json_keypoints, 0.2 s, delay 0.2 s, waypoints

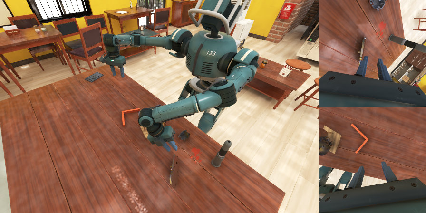R 470 -340 276, 0 0 -100, 49 -87 0, 50. L 530 206 162, -28 47 -83, -51 67 55, 28. Base. Camera 802 423 766, -48 -53 -70, -75 67 1
{"right": {"points": [469.8, -340.4, 396.3, 452.5, -309.1, 276.5, 486.8, -370.4, 276.1]}, "left": {"points": [564.0, 149.6, 262.2, 518.2, 222.5, 175.1, 542.5, 190.5, 148.8]}, "base": [0.0, 0.0, 0.000]}

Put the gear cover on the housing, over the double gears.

{"left": {"points": [563.5, 150.0, 223.5, 518.1, 222.8, 136.2, 542.5, 190.7, 110.1]}, "base": [0.0, 0.3, 0.000]}
